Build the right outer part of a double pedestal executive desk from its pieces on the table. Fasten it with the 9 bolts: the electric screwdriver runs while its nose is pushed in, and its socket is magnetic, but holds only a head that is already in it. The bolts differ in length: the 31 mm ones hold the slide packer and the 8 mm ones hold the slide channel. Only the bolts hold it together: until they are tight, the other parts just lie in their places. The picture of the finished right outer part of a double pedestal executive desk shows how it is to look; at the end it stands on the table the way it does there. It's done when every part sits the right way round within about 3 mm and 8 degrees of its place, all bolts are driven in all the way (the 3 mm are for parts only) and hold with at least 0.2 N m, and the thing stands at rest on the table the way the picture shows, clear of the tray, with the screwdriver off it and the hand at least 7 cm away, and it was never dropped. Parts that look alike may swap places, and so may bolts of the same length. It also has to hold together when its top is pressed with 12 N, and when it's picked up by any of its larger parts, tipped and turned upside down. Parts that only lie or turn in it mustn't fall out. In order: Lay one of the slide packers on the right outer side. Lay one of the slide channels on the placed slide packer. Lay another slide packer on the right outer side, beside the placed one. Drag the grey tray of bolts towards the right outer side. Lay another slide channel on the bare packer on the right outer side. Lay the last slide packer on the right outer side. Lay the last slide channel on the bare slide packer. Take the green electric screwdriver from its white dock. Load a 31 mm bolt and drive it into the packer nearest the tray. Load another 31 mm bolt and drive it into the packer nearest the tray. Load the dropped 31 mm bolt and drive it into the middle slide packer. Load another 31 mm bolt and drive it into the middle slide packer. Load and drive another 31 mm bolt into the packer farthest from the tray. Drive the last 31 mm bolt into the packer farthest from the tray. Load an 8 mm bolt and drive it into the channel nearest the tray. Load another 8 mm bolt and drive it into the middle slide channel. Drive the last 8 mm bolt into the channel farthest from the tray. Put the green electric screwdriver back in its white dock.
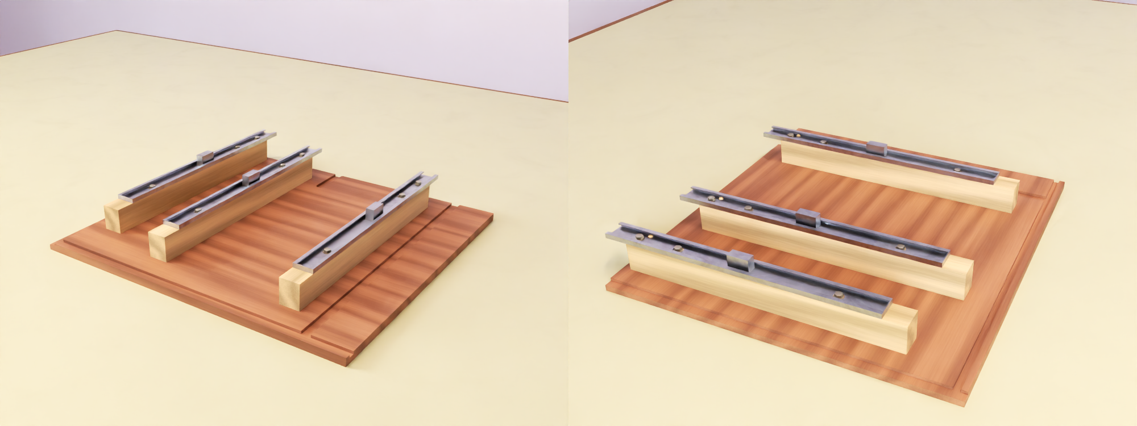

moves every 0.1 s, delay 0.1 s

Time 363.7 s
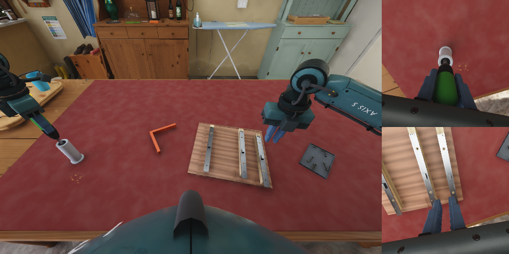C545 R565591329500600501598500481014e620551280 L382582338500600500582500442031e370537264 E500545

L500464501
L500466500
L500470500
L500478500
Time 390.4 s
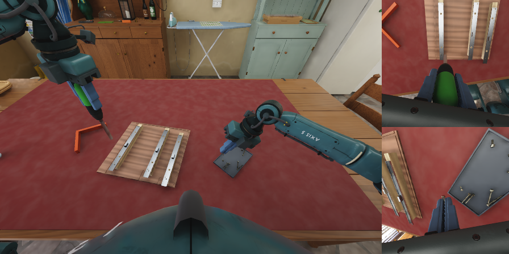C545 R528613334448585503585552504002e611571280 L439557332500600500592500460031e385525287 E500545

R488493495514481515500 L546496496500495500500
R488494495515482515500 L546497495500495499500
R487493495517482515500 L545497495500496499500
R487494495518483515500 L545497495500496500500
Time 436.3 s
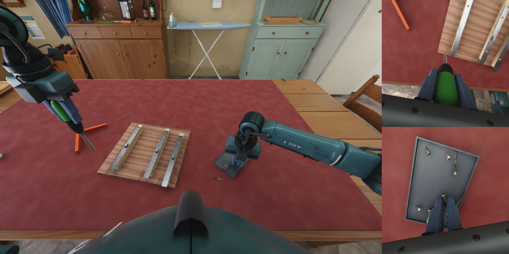C545 R545629331500600501596500471005e606569287 L419566327500600499599500484031e373531271 E500545

hold
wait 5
R500502500
R500505500
R501506500
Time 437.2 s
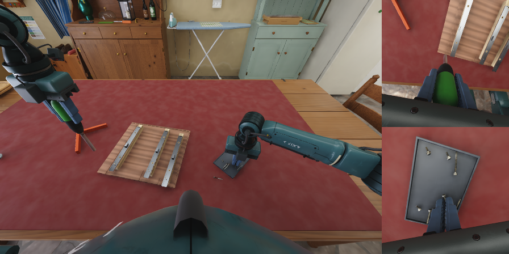C545 R545630331500600501596500471005e606570287 L419566327500600499599500484031e373531271 E500545

R501505500
hold
hold
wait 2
R500502500500500500495
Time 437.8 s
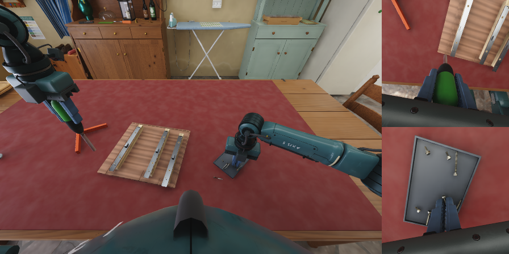C545 R545630331500600501596500472005e606570287 L419566327500600500599500484031e373531271 E500545

hold
hold
hold
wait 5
Re499506497
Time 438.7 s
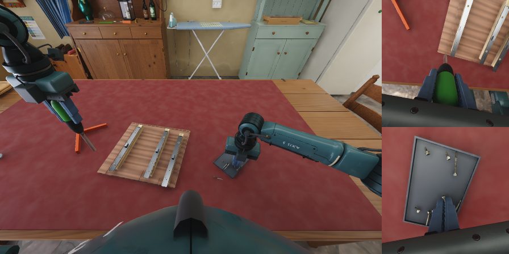C545 R545630331500600501596500472002e606570287 L419566327500600500599500484031e373531271 E500545

hold
hold
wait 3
R500499500
R500495500
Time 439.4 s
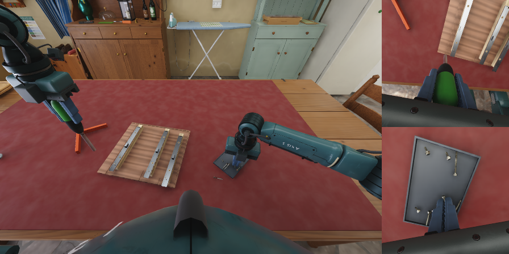C545 R545630331500600501596500472002e606571286 L419566327500600499599500484031e373531271 E500545

R499489500501498502500 L503498500
R497485500501494505500 L508496500
R495483500501490508500 L516494500
R493482499502486511500 L523493499
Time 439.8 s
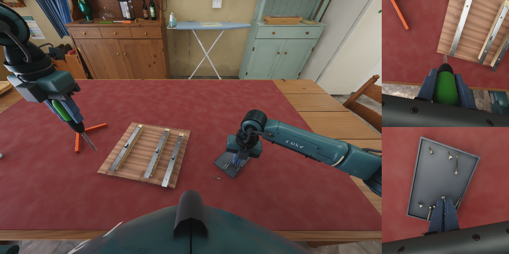C545 R544625331495600502597506478002e608569285 L421565327500600499599500484031e374530273 E500545

R491483499503482515500 L531492499
R489485498504480517500 L538491499
R487487498505479518500 L543491498e518489525
R485487497507479518500 L544492498
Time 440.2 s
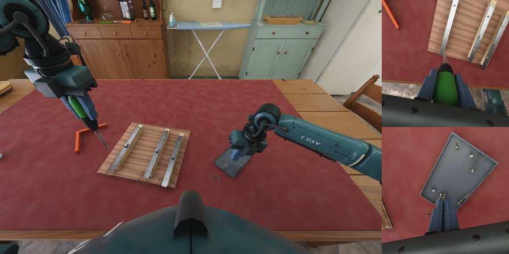C545 R540618330472596502596528506002e613567280 L436561326500600499599500484031e381527283 E500545

R485488497509480518500 L544493498
R484489497510480518500 L544494499
R483490498512481518500 L545494499
R482491497513481518500 L545494499
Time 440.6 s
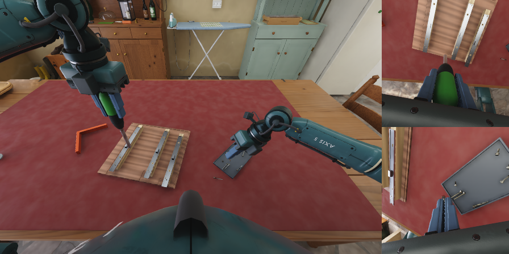C545 R532613329447585502578548540002e616569275 L456559326500600500599500485031e392524295 E500545

R482491497514482518500 L544495499e532489521
R482492497516484519500 L544496499
R482493496517485519500 L545496499
R482494497518486518500 L545495499
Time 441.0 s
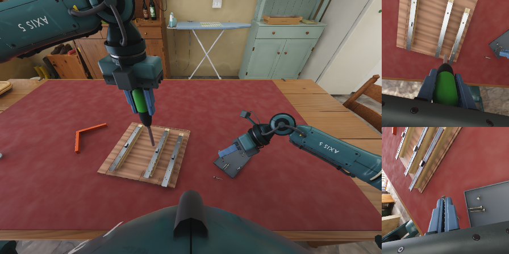C545 R524609328425566502549553569002e616573271 L476557325500600500599500484031e408519304 E500545

R483494497518487517500 L544496500
R483494496519488517500 L544497500
R483495496520490518500 L542498499
R483496496520492518500 L537499499
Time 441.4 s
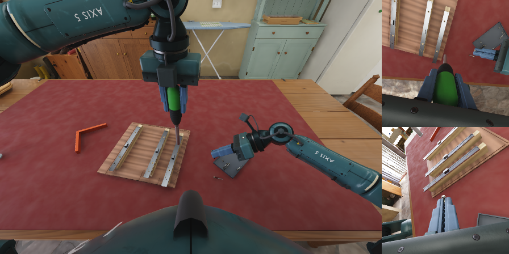C545 R516606326410543502521540589002e613582266 L495555325500600499599500484031e426516310 E500545

R483495497521493517500 L529502499
R484495497521494517500 L520506499
R486496497518496515500 L511509499
R489496497515497512500 L505509500
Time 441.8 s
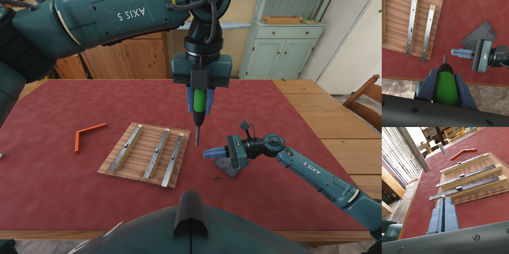C545 R509604325402518502504514599002e605593261 L507557325500600500599500484031e434516311 E500545

R492497498511498508500 L501507500
R495499499506499504500 L500505499
R498499499503500502500
hold
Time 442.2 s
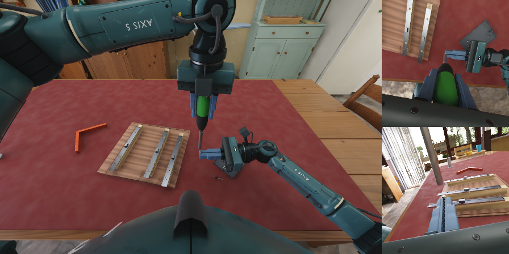C545 R506603324400508501501500600002e601596260 L508560324500600500599500484031e434518312 E500545

hold
hold
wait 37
L500500500
L500504500
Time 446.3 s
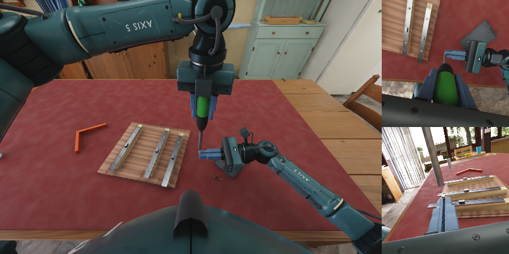C545 R506603324400507501501499600002e601596260 L508560324500600500599500484031e434518312 E500545

L500508499
L500508499
L500506499
L500503500
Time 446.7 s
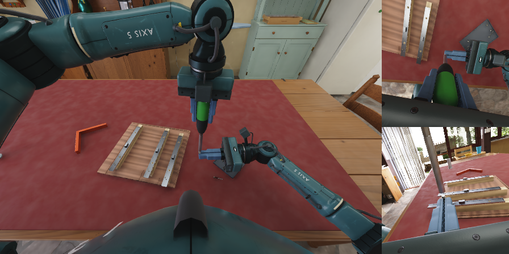C545 R506603324400507501501499600002e601596260 L508564324500600500599500484031e434519312 E500545

L500501500
hold
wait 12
L499500500
L499501500
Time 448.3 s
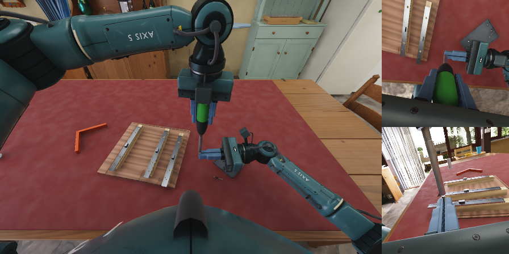C545 R506603324400507501501499600002e601596260 L508564324500600500599500484031e434520312 E500545

hold
L500501500
L500501500
L500502500
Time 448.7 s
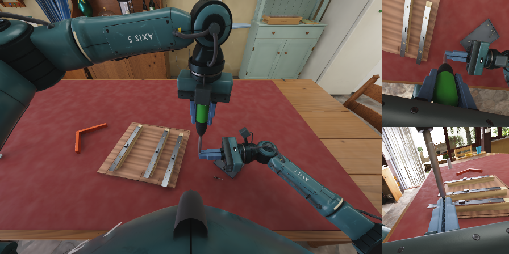C545 R506603324400507501501499600002e601596260 L507565324500600500599500484031e434520312 E500545

L500501499500504500500
L500501499501509500500
L500501500500512500500
L500501500500513500500
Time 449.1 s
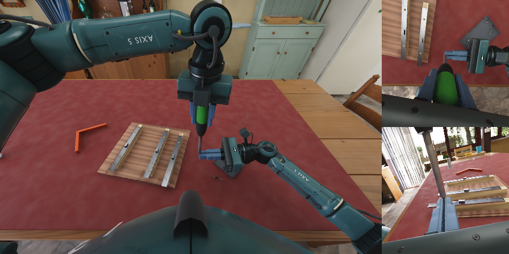C545 R506603324400507501501499600002e601596260 L507566324500600500596500473031e434521312 E500545

L501500500500513500500
L501500500500512500500
L501501500500512500500
L500501500500512499500
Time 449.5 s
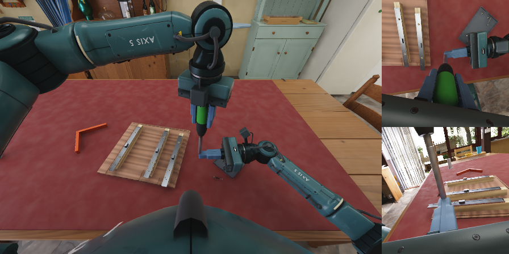C545 R506603324400507501501499600000e601596260 L508566324500600500589500455031e434522313 E500545

L500500500500512499500
L500500500500513500500
L500501499500513500500
L500501499500512500500
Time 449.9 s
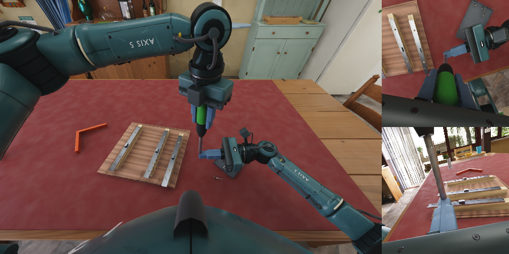C545 R506603324400507501501499600000e601596260 L508566324500600500579499438031e434523313 E500545

L500500500500512500500
L500501500500512500500
L500501500500512500500
L500501500500512500500
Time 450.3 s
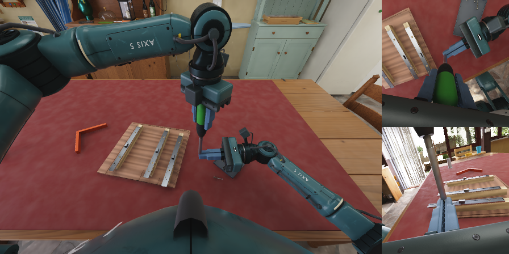C545 R506603324400508501501499600002e601596260 L508566324500600500566500425031e434523313 E500545

L500501500500512500500
L500501500500513500500
L500501499500513500500
L500500499500512500500
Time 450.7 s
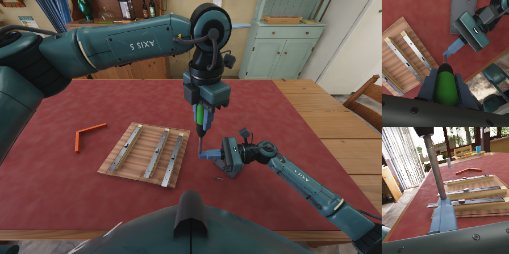C545 R506603324400508501501499600000e601596260 L508567324500600499550499414031e434524313 E500545

L500501500500512500500
L500501500499511500500
L500501500499502500500
L500500499500490500500
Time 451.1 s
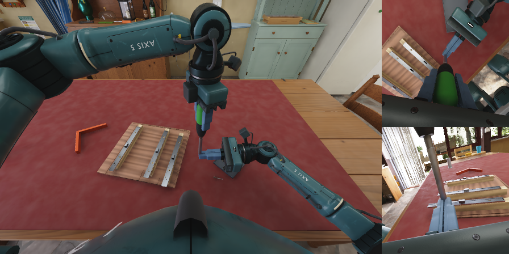C545 R506603324400508501501499600001e601596260 L508567324500600499539499408031e434524313 E500545

L500500499500483500500
L500501500500482500500
L500501500500487500500
hold
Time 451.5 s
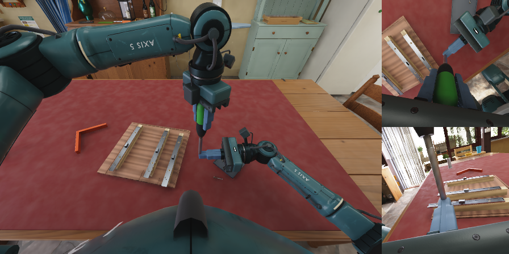C545 R506603324400508501501499600000e601596260 L508566324500600500559500419031e434523313 E500545

L500501500
hold
hold
hold
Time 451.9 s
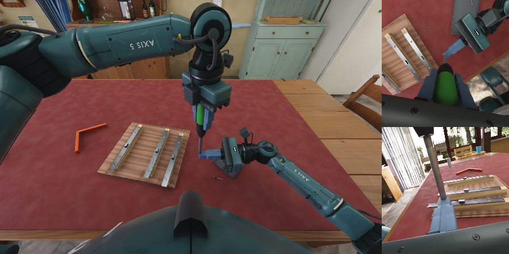C545 R506603324400508501501499600000e601596260 L508566324500600500560500420031e434523313 E500545

hold
hold
hold
hold
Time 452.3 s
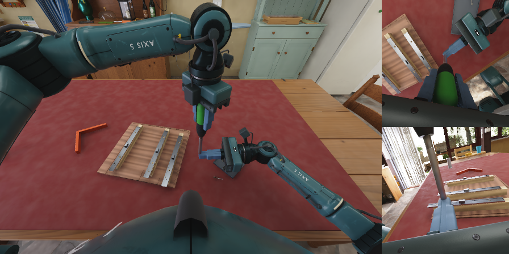C545 R506603324400508501501499600000e601596260 L508566324500600500560499420031e434523313 E500545

hold
hold
hold
hold
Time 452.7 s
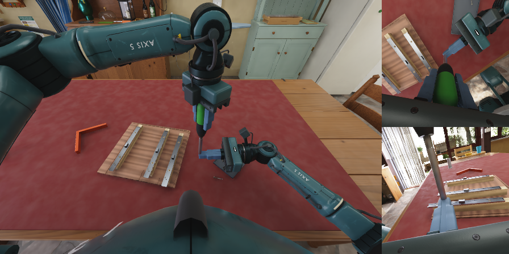C545 R506603324400508501501499600000e601596260 L508566324500600500560500420031e434523313 E500545

hold
hold
hold
hold
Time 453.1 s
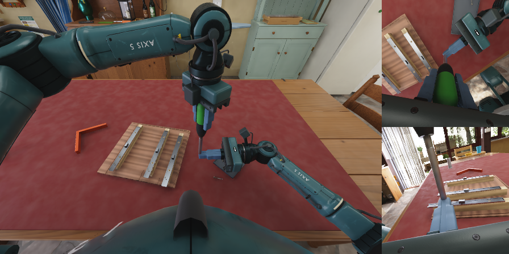C545 R506603324400508501501499600000e601596260 L508566324500600500560500420031e434523313 E500545

hold
hold
hold
hold
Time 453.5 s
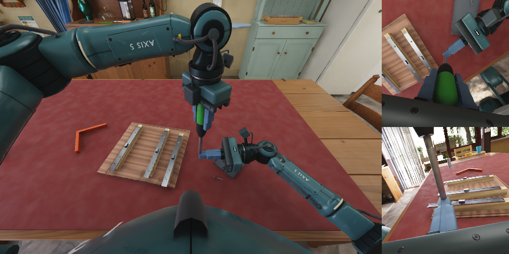C545 R506603324400508501501499600000e601596260 L508567324500600500560500420031e434523313 E500545

R500499500500500500514
R500499500500500500510
R500500500500499500500
hold
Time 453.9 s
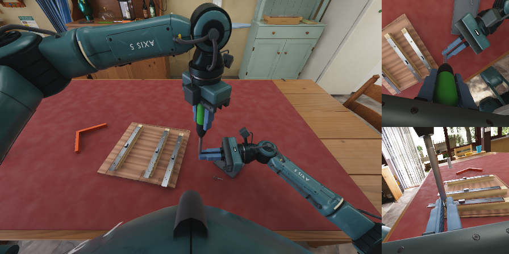C545 R506603324400508501500499600010e601596260 L508567324500600500560500420031e434524313 E500545

hold
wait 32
R501500500
R504499500
R509499500500500499500 L498500503
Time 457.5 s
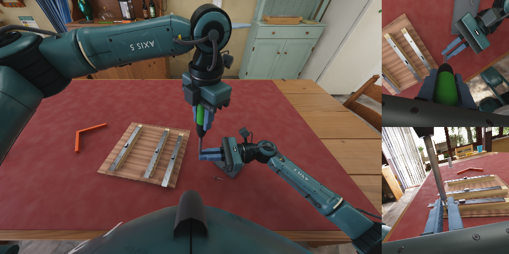C545 R507603324400508500500499600010e601596260 L508567324500600500560500420031e434524313 E500545

R514500501502500498500 L494501508
R519501503504499495500 L489502514
R523504505507498490500 L485501521
R523505507510498485505 L481501527
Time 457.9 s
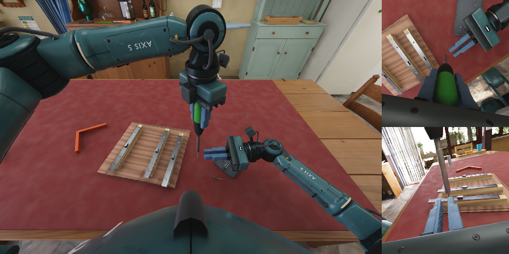C545 R514604325401514500499495600010e606592260 L505568328500600500560500420031e431525313 E500545

R522507508513496481500 L478503531
R522509510514495478500 L477504533500500500500
R522509511514494477500 L477506533
R523508511514492476500 L479508530
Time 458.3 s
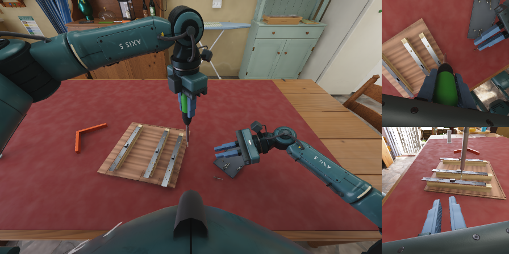C545 R524607329410543500489477597015e612583265 L495569342500600499560499420031e426527312 E500545

R524508511514490476500 L482510526500500500500
R524508511513489477503 L486511519
R524509511512489477500 L492511511
R524509511511488476496 L496509505
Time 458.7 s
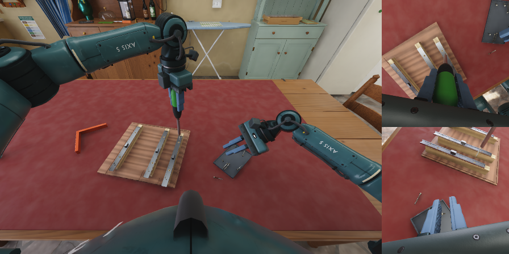C545 R534611334431572499464466587018e614575272 L488574352500600499560499420031e425529312 E500545

R525508511509487476500 L498506502
R525508511508486476500 L500503501
R524510511507485476500
R523511510505485477500
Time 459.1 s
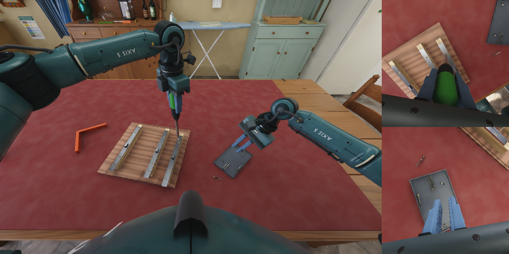C545 R546615339462592500436474572014e611570281 L487577353500600499560499420031e425530312 E500545

R522512509504485478500
R519512507503487481500
R515513506502490485500
R509514504501493490500
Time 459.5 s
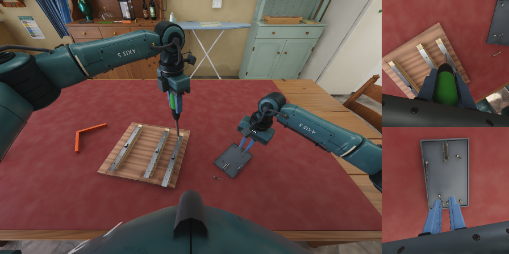C545 R555620343492600500417494556014e608568286 L487577353500600499560499420031e425530312 E500545

R505513502501496494500
R502511500
R500508500
R499504500500500500500
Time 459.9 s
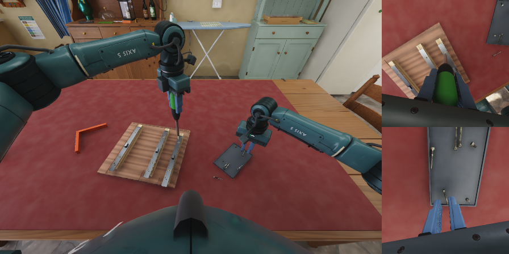C545 R557625343500600501414500551014e606569287 L487577353500600499560499420031e425530312 E500545

hold
R500500500
hold
hold
hold
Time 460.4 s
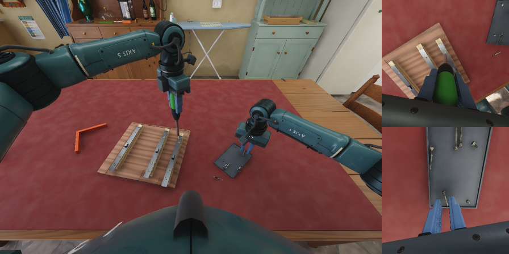C545 R557626343500600501414500551014e606570287 L487577353500600499560499420031e425530312 E500545

hold
hold
hold
hold
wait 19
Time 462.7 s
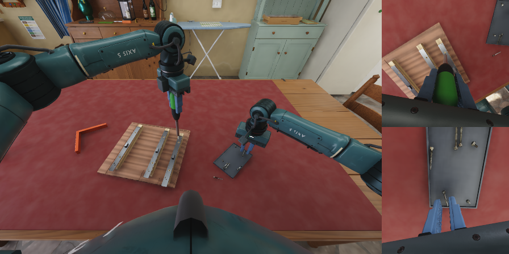C545 R557626343500600501414500551014e606570287 L487577353500600499560499420031e425530312 E500545

hold
hold
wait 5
L499502500
L499505500
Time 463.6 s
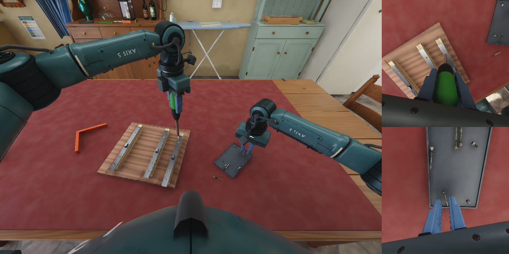C545 R557626343500600501414500551014e606570287 L487577353500600499560499420031e424531312 E500545

L499506500
L500505499
hold
L500500500
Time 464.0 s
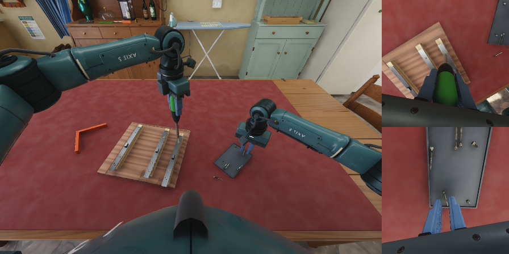C545 R557626343500600501414500551014e606570287 L487580353500600499560499420031e424532312 E500545

hold
hold
hold
hold
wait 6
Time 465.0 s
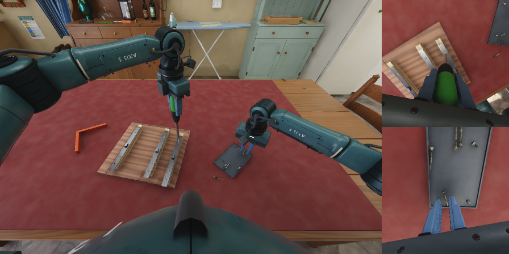C545 R557626343500600501414500551014e606570287 L487580353500600499560499420031e424532312 E500545

hold
hold
hold
hold
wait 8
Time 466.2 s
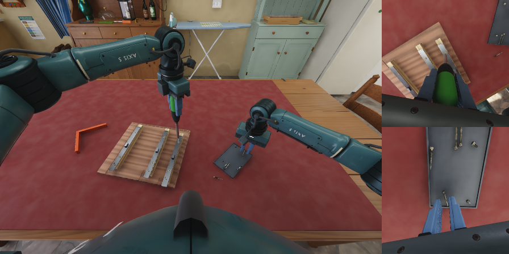C545 R557626343500600501414500551014e606570287 L487580353500600499560499420031e424532312 E500545

hold
hold
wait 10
L500500500
L500501501
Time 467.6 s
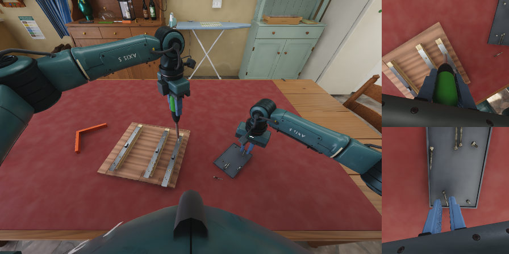C545 R557626343500600501414500551014e606570287 L487580353500600499560499420031e424532312 E500545

L500502501
L500502500
L500502499
L500501500
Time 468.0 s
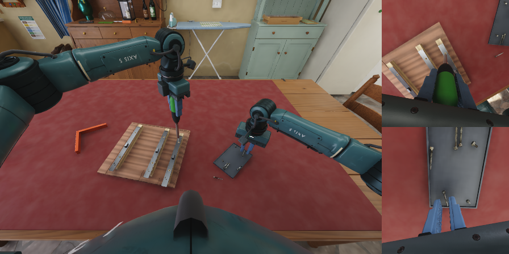C545 R557626343500600501414500551014e606570287 L487581353500600499559499420031e424533312 E500545

L500500500
hold
hold
hold
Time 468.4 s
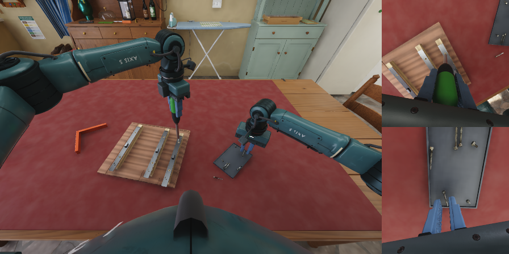C545 R557626343500600501414500551014e606570287 L487581353500600499560499420031e424533312 E500545

hold
L500502500
L500504500
L500506500
L500506500
